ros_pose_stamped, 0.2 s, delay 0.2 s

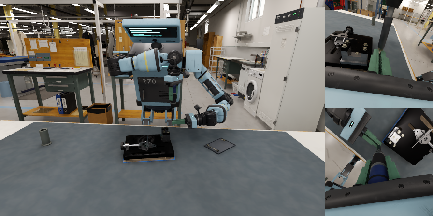R 414 120 1007, 0 0 -100, 86 -51 0, 31. L 414 129 860, 9 -99 -11, -100 -9 -2, 4. Base. Camera 1337 122 1271, -94 -6 -33, -7 100 1
right_pose: {position: {x: 0.4142, y: 0.1200, z: 1.0066}, orientation: {x: -0.868, y: -0.497, z: 0.000, w: 0.000}}
right_gripper: {position: 0.0313}
left_pose: {position: {x: 0.4144, y: 0.1286, z: 0.8604}, orientation: {x: 0.546, y: -0.507, z: 0.497, w: 0.446}}
left_gripper: {position: 0.0037}
base: {forward: 0.0000, left: 0.0000, turn_left: 0.000}

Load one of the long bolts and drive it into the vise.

right_pose: {position: {x: 0.4143, y: 0.1199, z: 0.9998}, orientation: {x: -0.868, y: -0.497, z: 0.000, w: 0.000}}
right_gripper: {position: 0.0002}
left_pose: {position: {x: 0.4142, y: 0.1286, z: 0.8611}, orientation: {x: 0.545, y: -0.506, z: 0.497, w: 0.446}}
left_gripper: {position: 0.0000}
base: {forward: -0.0001, left: 0.0001, turn_left: 0.000}
